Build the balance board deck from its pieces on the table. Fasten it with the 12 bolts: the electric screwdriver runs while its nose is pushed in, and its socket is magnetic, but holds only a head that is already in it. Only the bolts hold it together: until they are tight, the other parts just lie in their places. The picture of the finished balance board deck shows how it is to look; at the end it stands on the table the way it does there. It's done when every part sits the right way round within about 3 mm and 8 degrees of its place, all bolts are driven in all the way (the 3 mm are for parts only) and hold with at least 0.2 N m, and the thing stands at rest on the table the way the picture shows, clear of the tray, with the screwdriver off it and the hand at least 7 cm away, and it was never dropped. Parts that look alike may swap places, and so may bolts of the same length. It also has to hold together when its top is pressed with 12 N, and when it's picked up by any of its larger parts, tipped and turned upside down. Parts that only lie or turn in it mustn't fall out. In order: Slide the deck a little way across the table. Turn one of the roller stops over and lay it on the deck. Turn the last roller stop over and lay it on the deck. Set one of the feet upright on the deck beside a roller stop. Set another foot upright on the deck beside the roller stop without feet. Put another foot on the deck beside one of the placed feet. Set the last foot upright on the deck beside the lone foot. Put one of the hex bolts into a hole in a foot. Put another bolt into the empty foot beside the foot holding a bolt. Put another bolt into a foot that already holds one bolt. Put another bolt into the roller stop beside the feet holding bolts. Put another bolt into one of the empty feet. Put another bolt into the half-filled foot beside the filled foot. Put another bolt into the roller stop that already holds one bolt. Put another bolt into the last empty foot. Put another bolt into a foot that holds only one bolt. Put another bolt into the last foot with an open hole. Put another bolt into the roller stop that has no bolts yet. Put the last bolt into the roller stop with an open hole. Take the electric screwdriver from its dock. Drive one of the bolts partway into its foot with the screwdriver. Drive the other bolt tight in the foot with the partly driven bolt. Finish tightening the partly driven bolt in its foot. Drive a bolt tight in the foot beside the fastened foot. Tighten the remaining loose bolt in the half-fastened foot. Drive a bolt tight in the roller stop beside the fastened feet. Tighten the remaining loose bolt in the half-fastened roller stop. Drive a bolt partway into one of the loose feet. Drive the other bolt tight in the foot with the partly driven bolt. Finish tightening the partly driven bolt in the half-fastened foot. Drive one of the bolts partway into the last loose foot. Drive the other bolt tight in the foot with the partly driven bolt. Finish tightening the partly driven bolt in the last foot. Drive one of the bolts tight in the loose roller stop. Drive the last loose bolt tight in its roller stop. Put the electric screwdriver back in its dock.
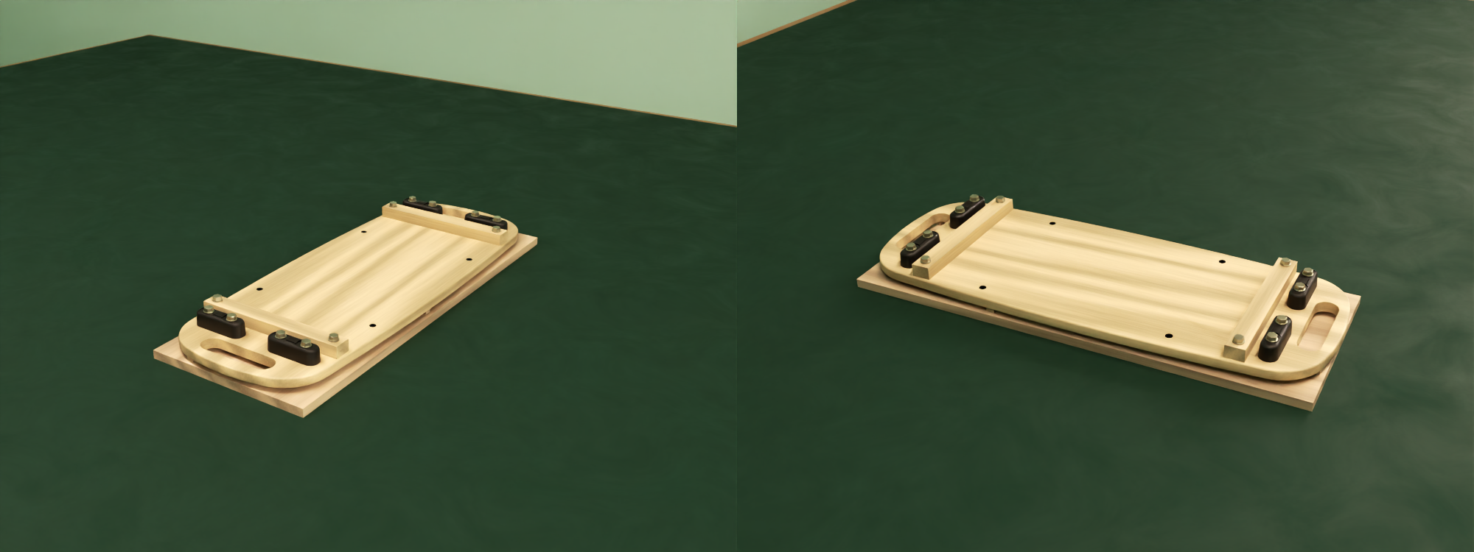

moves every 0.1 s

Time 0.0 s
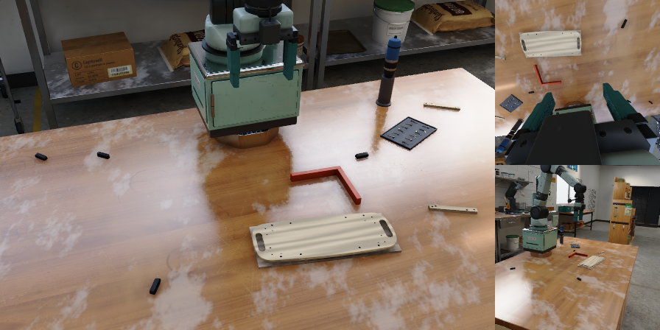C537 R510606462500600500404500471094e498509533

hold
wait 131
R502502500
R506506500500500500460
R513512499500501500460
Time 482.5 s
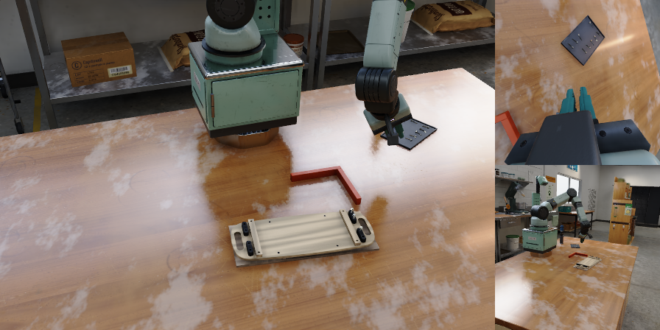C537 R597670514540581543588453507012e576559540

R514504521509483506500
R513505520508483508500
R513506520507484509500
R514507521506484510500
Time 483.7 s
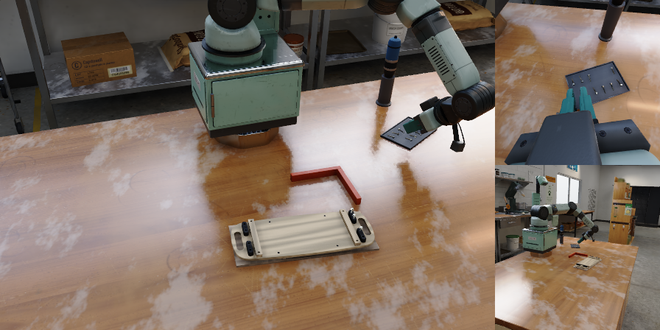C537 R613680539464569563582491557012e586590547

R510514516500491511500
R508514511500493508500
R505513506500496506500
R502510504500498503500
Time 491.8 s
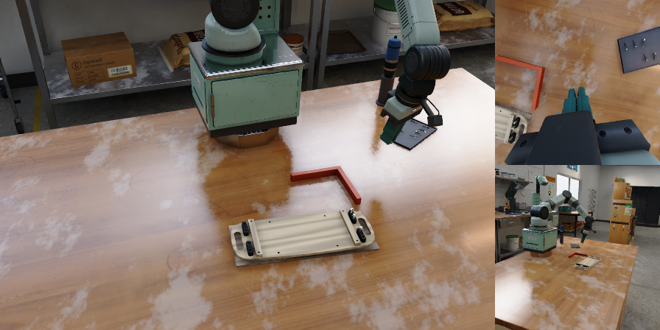C537 R588670507487598517578499563006e579563559

R470500461485500488500
R471503461484500487500e492483483
R471507462484501487500
R469509461485501487500e495493471
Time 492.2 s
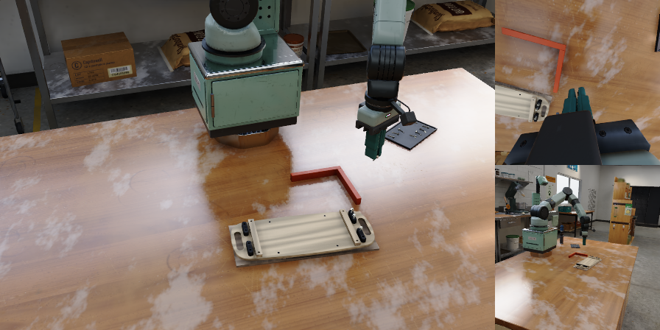C537 R576671491505600496578498563006e576556552

R468510461485501488500
R469512461485500488500e508522474
R471514461485500488500
R474515463485500489500
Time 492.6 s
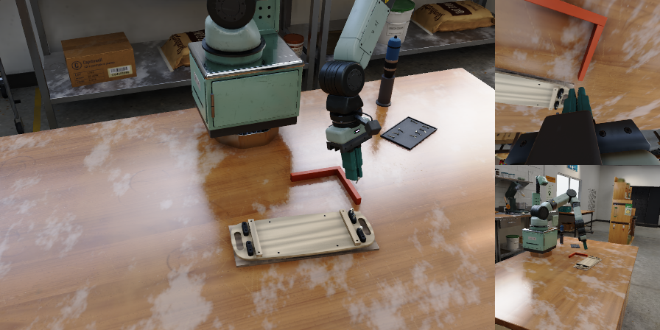C537 R564675477520596478578498562006e578563541

R478514468487500490500
R484513475490500492500
R490511483494500495500
R496509492497500497500
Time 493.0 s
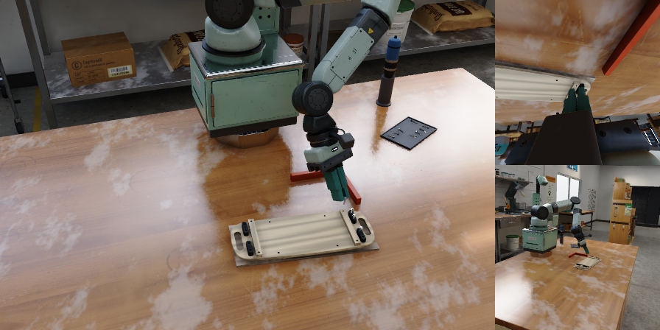C537 R555681465531587463578499562006e581578532

R499506497
R501504500
R501502501
hold
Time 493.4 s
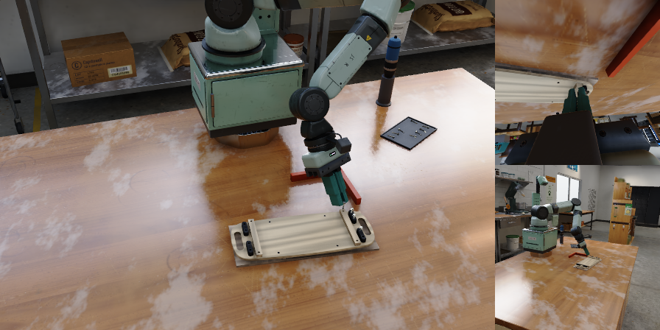C537 R555683464533586462578498562006e581580531

hold
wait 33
R500501500
R501503501499500500500
R501505502
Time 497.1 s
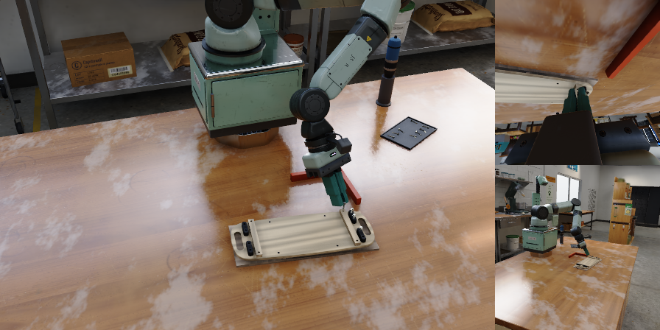C537 R556684464533586461578498562006e582581531

hold
hold
R500500500
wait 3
R499500500
hold
hold
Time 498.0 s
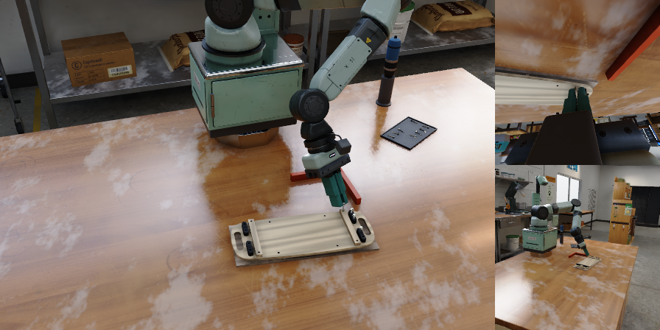C537 R555685465533586461578499563006e582582531

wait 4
R500501500
hold
R500502500
hold
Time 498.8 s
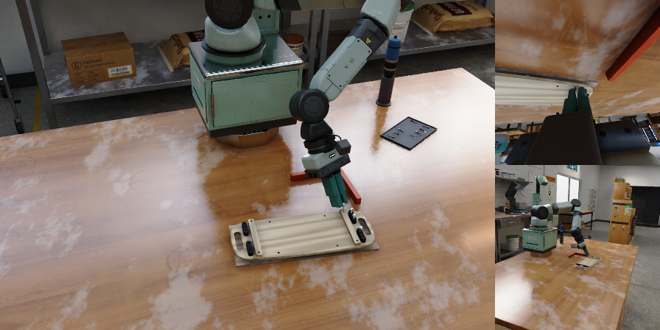C537 R555685465533586461578499563006e582582531

R500502500
R500502500
hold
hold
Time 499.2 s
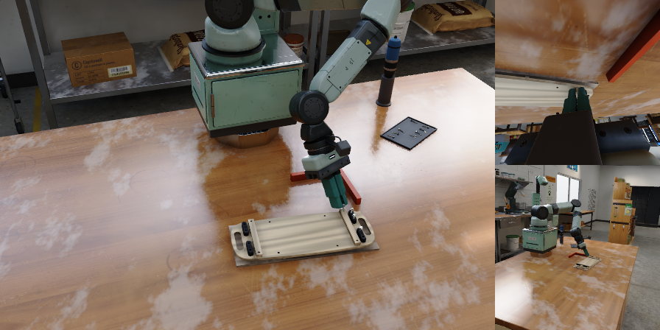C537 R555686465533586461578499563006e582583531

hold
R500501500
R500502500
R500502500
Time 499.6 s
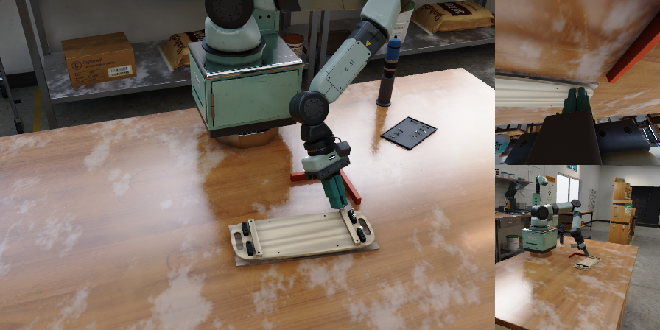C537 R555686465533586461578499563006e582583531

R500502500
R500502500
R500502500
R500502500
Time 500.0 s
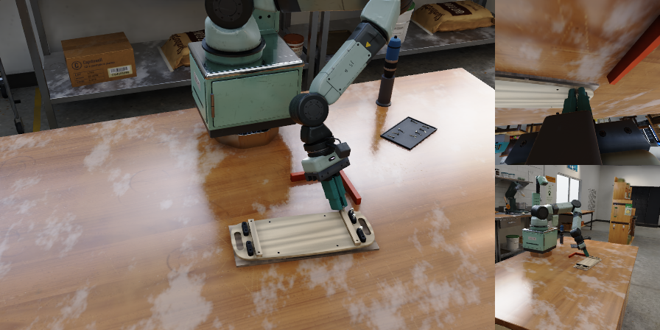C537 R555687465533586461578499562006e582584531

hold
R500502500
hold
R500502500
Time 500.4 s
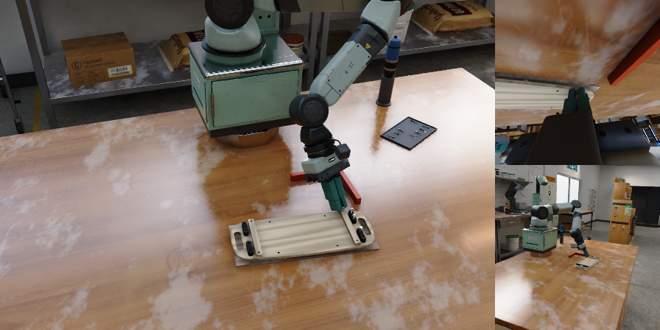C537 R555688465533586461578499562006e582585531

hold
R500502500
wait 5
R499501501
hold
hold
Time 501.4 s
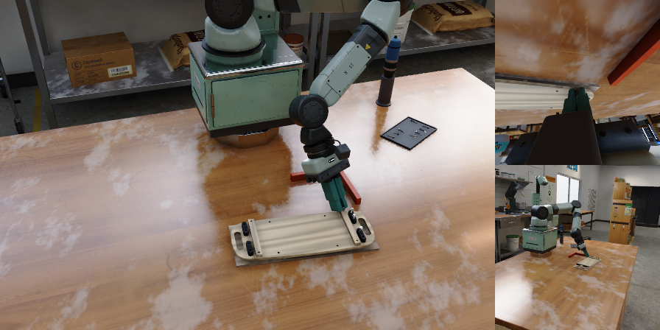C537 R556688465533586461578499563006e582585531

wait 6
R500501501501500500505
hold
hold
R500500500
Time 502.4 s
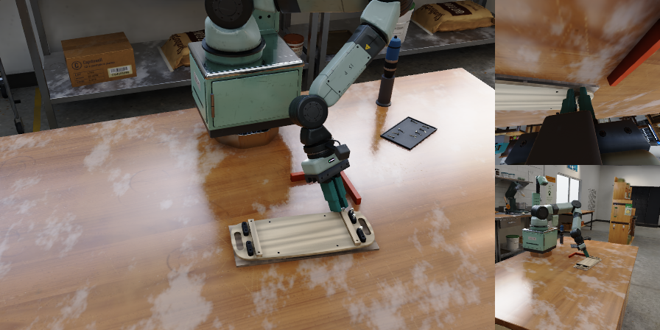C537 R556688465533586461578498563011e582585530

hold
hold
hold
hold
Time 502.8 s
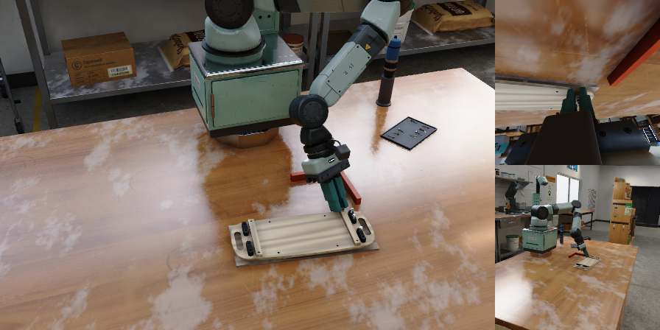C537 R556688465533586461578498563011e582585530

hold
hold
hold
hold
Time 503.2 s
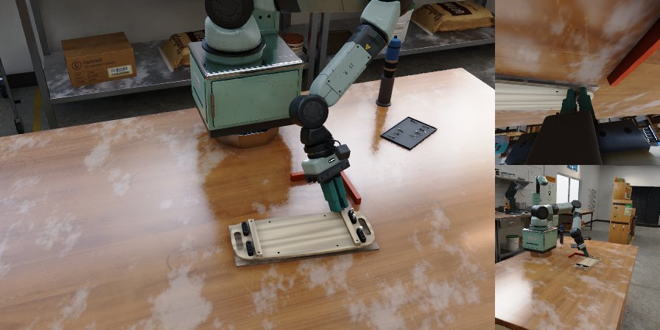C537 R556688465533586461578498563011e582585530

hold
hold
hold
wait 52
R500499500
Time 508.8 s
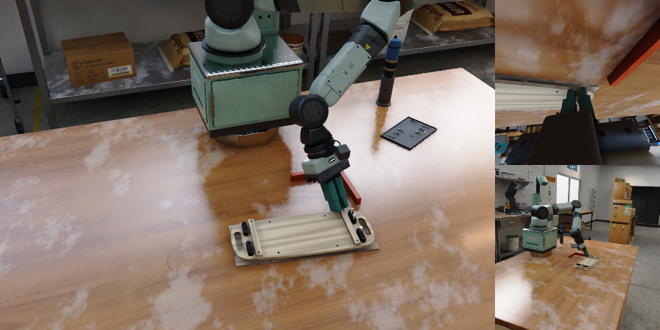C537 R556688465533586461578498563011e582585530

R500497500
R501493502500500501500
R504489506502499502500
R508484512504499504500
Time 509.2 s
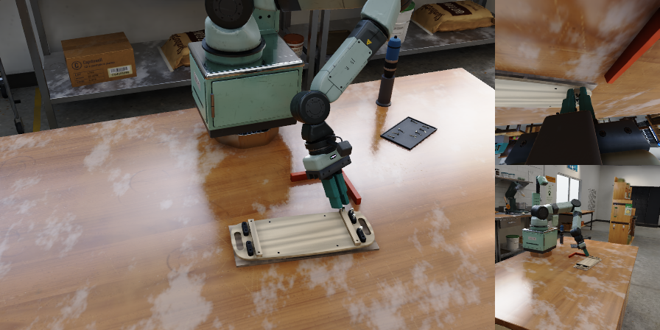C537 R556685466532587462578498563011e582582532

R512480518507499506500
R517478527510498508500
R521479535513497510500
R524482540514497512500e483450523
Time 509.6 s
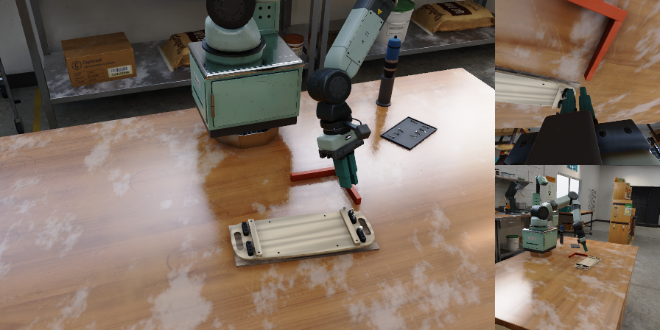C537 R561678474525593472577498564011e578563539

R526484541514497514500
R526487542514497514500e488473523
R526489541514496514500
R525492542515496514500e505505532
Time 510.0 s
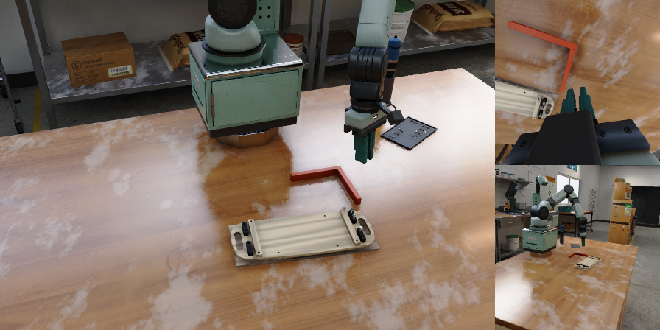C537 R573671493506600495573499568011e573551549

R524493543515497515500
R522495544514498515500
R522499544514497515500
R523503541514497514500
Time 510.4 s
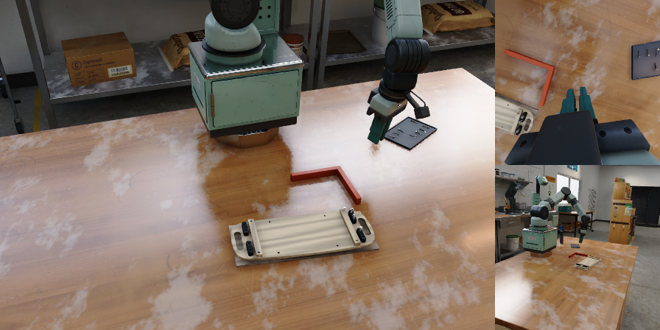C537 R583669510486598514570500571011e576557561

R526507542514497515500
R527509542514497515500
R526510542514497515500e513534502
R525512542514498515500
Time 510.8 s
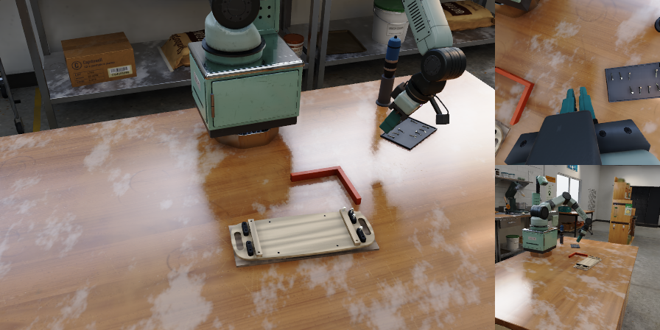C537 R594672527464588531567501574011e581569563

R525514542513498514500
R525516539512498513500
R523517535511498512500
R519518530510498511500
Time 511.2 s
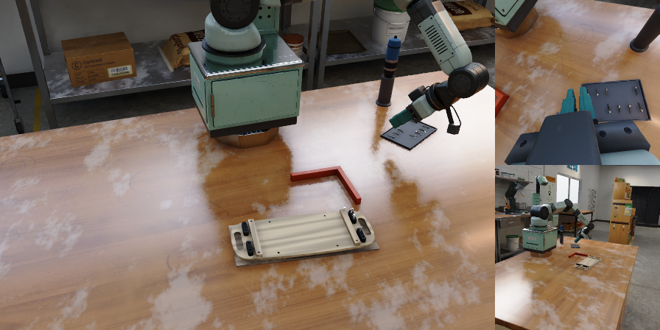C537 R604678543447573543564501577011e586586560

R514519524508499508500
R509517516505500505500
R505513509503500502500
R502508504
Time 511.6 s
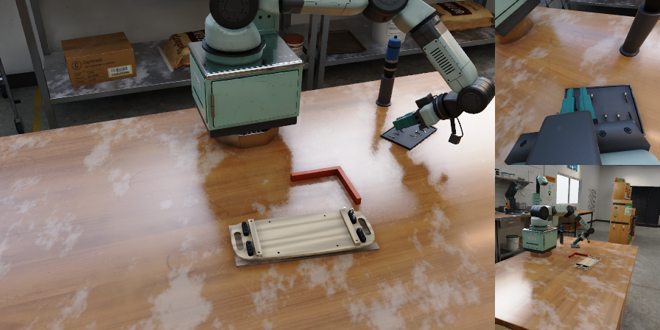C537 R608685550440564548563501578011e587599556

R501505502
R500503500
hold
hold
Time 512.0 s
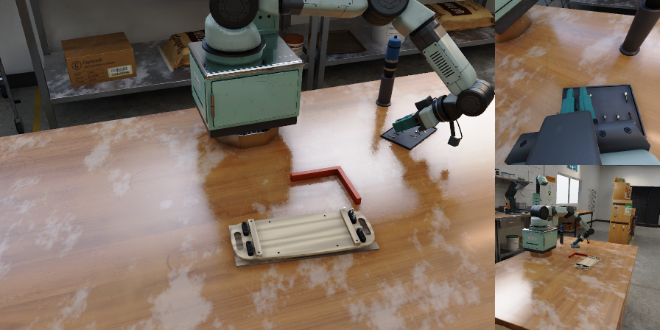C537 R608686551440564548563500578011e587600556

hold
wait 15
R501502500
R501505500
R500506500
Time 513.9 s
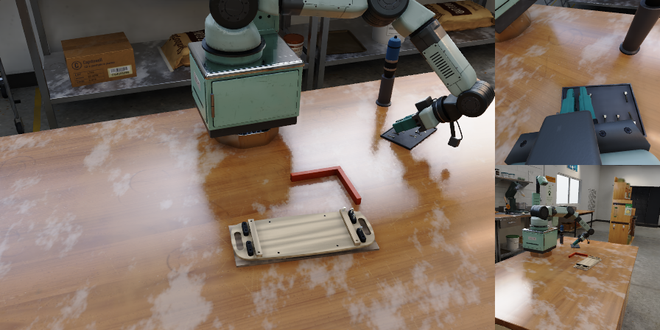C537 R609687551440564548563500578011e587601555

R500506500
R500506500
R499506500
R499504500
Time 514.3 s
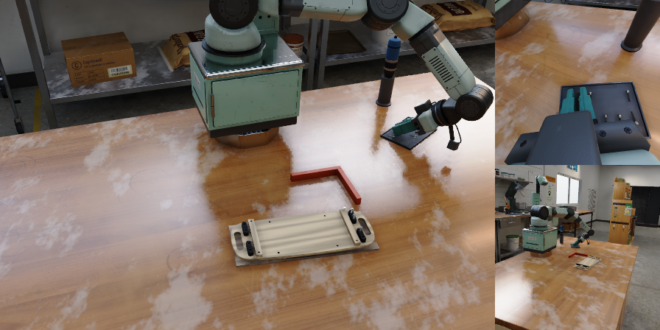C537 R608689551440564548563500578011e586603555

hold
hold
R500500500
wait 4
R501499501
hold
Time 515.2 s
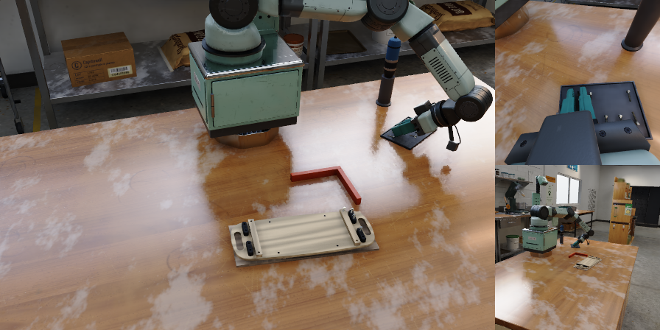C537 R608690551441564548563500578011e586603555

R501499501
hold
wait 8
R500500500500500501497
R500500500500500501497
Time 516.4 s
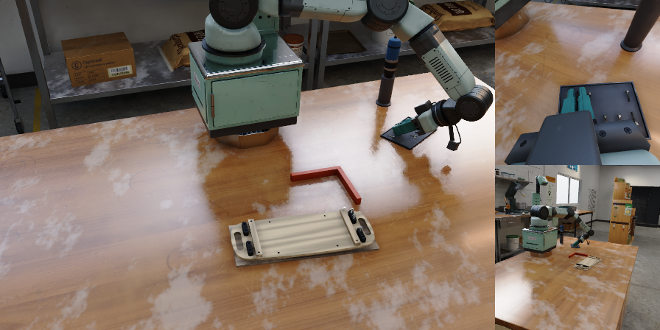C537 R609689551440564548563501578009e586603555

R500500500500500500497
hold
hold
R500500500500500500497
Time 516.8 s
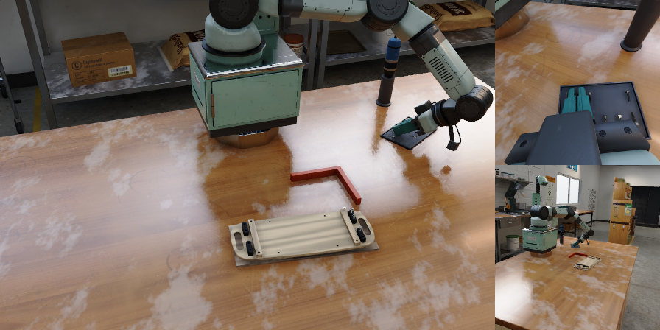C537 R609689551440564548563501578006e586603555

hold
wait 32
R500497500
R500494499
R497490497500501501500
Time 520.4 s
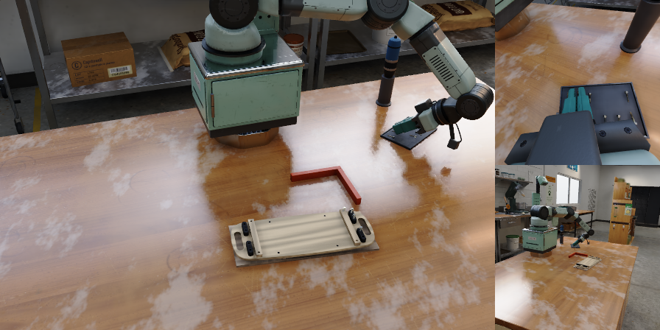C537 R609688551440564548563501578006e587602555

R493487493500503502500
R487484487500504504500
R482484481500505504500
R476484474498506504500
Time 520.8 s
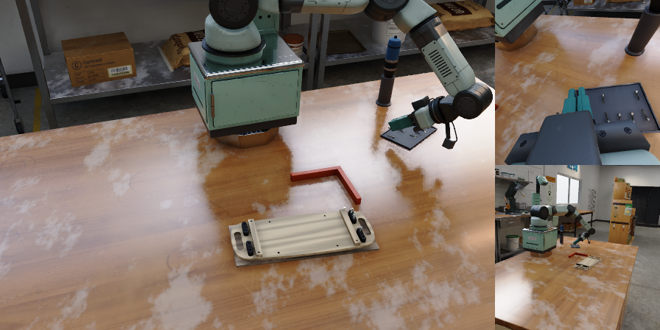C537 R602682545441561552568504573006e587596554

R472484469495506503500
R469485464491504501500e498476503
R467487462489500498500
R466488462488497495500
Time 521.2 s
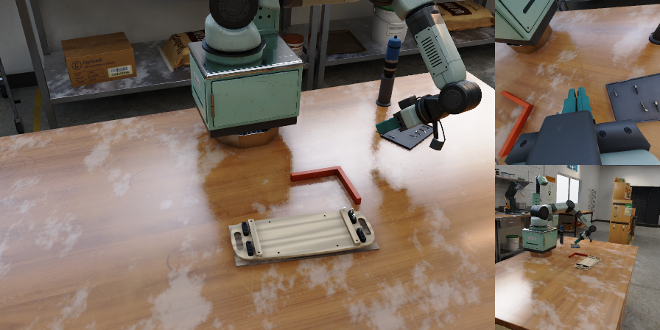C537 R589676530443568547571512569006e586586554

R466489462488494493500
R465490460488491491500
R465491461490489489500
R464492460491489488500e493474504
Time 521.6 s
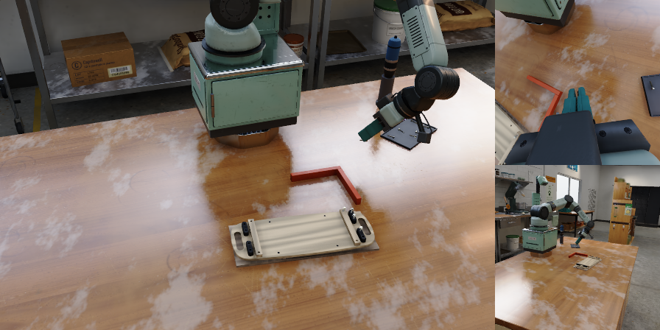C537 R575672515449581529565513575006e583574557

R464493461491489488500
R463494461491489488500
R463494460492489487500
R466496461493490487500
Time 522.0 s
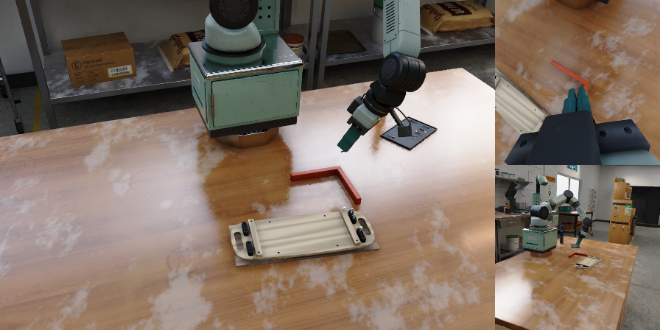C537 R559669499462591513555512582006e580563554

R466497461493490487500
R464499461493491486500
R464500464494491486500
R464500463494492485500
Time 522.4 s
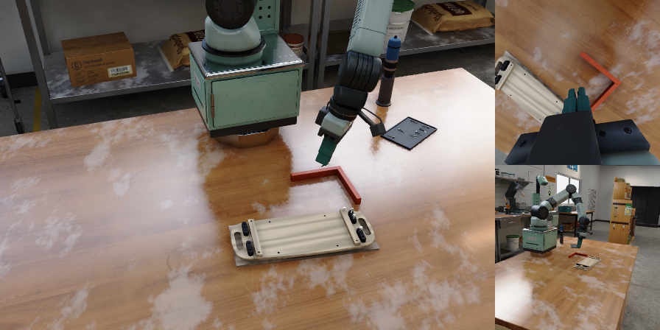C537 R545669484480598501546509588006e571551537

R466501462494493485500e454469435
R467502464494494485500
R465503464495494485500e434478432
R465505463495495485500e432488437
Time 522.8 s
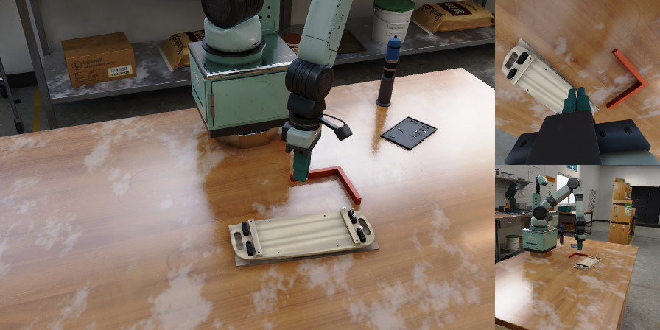C537 R531671469501600493541506591006e549540510

R465507462495495484500
R466508462495496483500e449510453
R466507461496497483500
R467507463496497484500
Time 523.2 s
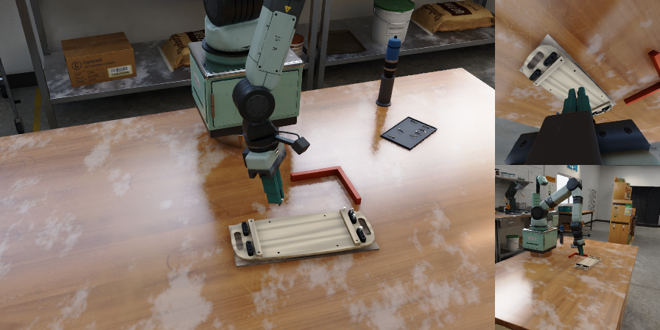C537 R517674453525596487538503593006e527543490

R466508466497498484500
R469510470497499485500
R472512473498499487500
R480512480498499490500
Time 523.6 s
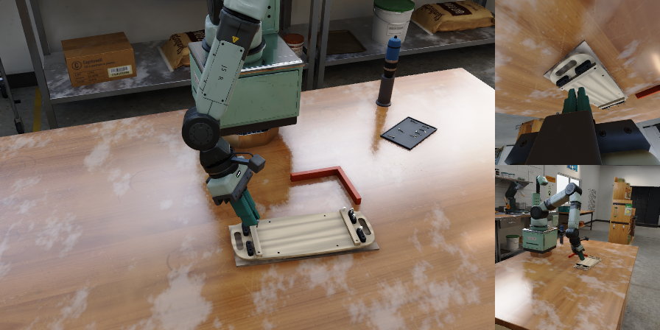C537 R505678442543589485536499593006e510553477

R485511485499500492500
R492509491
R496507495500500498500
R499504498
